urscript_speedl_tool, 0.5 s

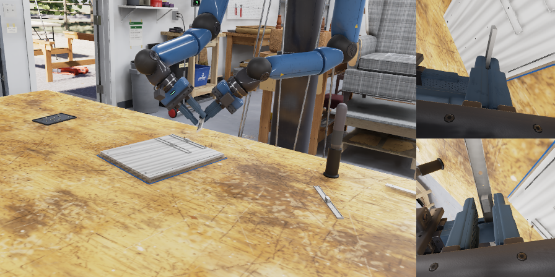R -14 324 1161, 70 71 -5, -70 71 6, 22. L 5 333 1203, -70 71 5, 71 70 -5, 3. Base. Camera 1244, 2 32 95, 100 -5 0

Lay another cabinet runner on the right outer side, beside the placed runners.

speedl(in_tool([0.000, 0.000, 0.000, 0.00, 0.00, 0.00]), a=5) # right
rq_move(255) # right
speedl(in_tool([0.000, 0.000, 0.000, 0.00, 0.00, 0.00]), a=5) # left
rq_move(254) # left
set_base([0.000, 0.000, 0.000])
